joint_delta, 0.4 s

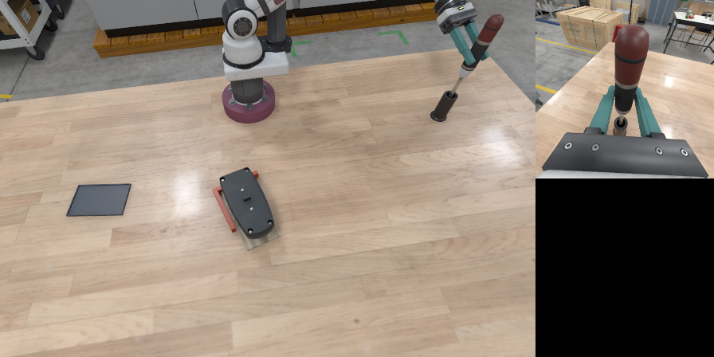R joints -95 57 62 -95 83 -91, 163 582 213, 87 23 -43, 25 -97 0, 34. Camera 769 -24 697, -56 5 -83, 14 99 -3

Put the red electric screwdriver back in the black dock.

R499553505487477568466
